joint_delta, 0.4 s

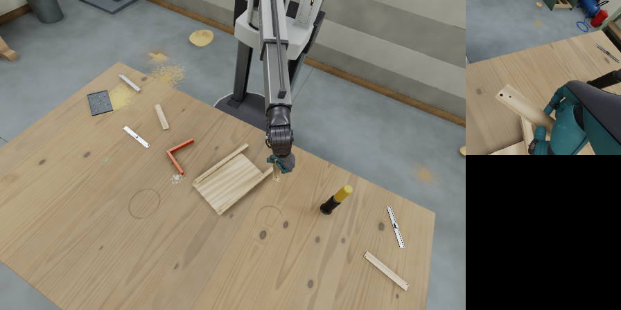R joints -29 83 259 16 -86 -85, 651 368 82, 7 -36 -93, -39 85 -36, 5, tips 17 29 104, 18 65 105, 7 33 76, -8 30 68, -17 31 61. Torso joints 660. Base. Camera 1214 407 943, -50 -20 -84, -48 87 7

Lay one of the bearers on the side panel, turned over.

R514507499452551652495t500503498i500496498m500500500r500500499l500500500 B500500500
